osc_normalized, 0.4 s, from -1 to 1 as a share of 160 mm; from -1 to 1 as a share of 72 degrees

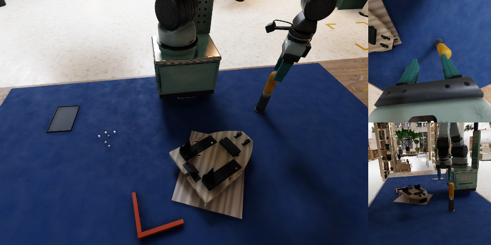R 217 302 235, -3 -7 -100, -88 48 0, 57. Camera 740 -129 633, -65 12 -75, 16 99 2

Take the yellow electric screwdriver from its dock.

[-0.214, 0.131, -0.055, 0.045, -0.025, 0.020, -0.22]
